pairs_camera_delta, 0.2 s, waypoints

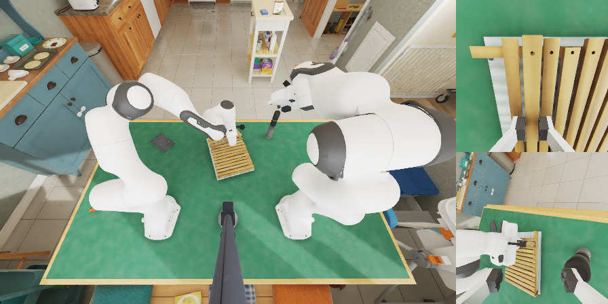R 259 -259 833, -64 4 77, 77 7 64, 72. L 4 -102 1014, 3 49 87, 28 83 -48, 15. Head 0 60. Camera 1656, 0 -50 -87

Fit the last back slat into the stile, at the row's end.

R: position x=+12 y=+2 z=+4 rotation rx=+5.5 ry=+2.4 rz=-11.8 | L: position x=+0 y=+0 z=+0 grip=-3 | head pan=-0.1 tilt=+0.0
